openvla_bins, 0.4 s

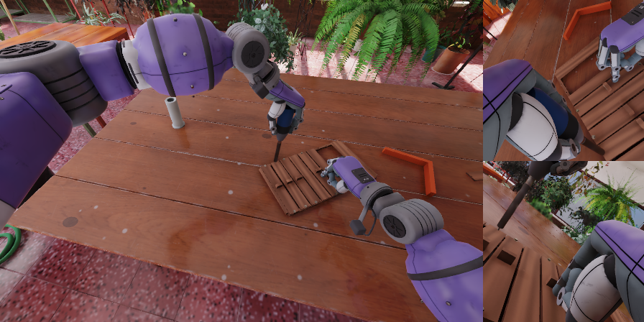R 243 40 552, -15 14 98, -24 -97 10, 0, tips 21 44 81, 17 47 124, 7 44 75, -10 40 66. L 106 -83 498, -3 66 75, -96 20 -21, 27, tips 15 -27 124, 21 -69 125, 4 -69 124, -13 -65 122. Base. Head 13 50. Camera 476, 0 -64 -77

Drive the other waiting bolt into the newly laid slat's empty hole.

128 128 128 128 128 128 0 128 128 128 128 128 128 128 128 128 128 128 128 126 128 127 128 128 128 34 128 128 128 128 128 128 128 128 128 128 128 128 128 128 128 128 128
